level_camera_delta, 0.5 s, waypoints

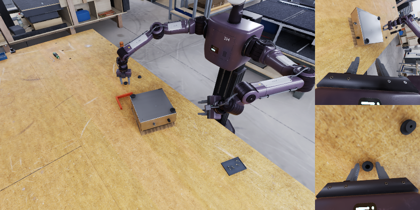R -259 974 1251, 1 100 0, 100 -1 -1, 48. L 227 721 712, -48 65 59, 3 -66 75, 48. Base. Camera 1748, 0 70 71, 100 0 0

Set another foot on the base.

R500499501500500501485 L500500500 B500500500
